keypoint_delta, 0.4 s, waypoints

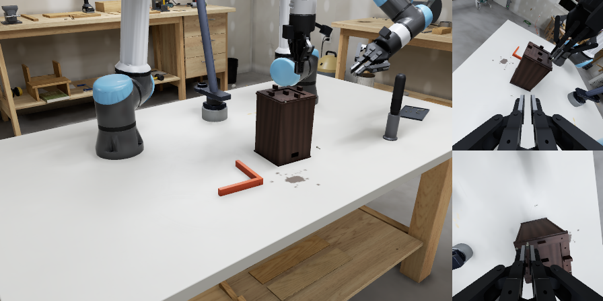R 219 276 1214, 1 100 0, 30 0 -95, 6. L 415 296 1263, -77 51 -38, -61 -42 67, 10. Camera 544, 0 42 91, 100 0 0

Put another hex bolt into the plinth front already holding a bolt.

R469526507498500504500500496 L553506575535519456541537499
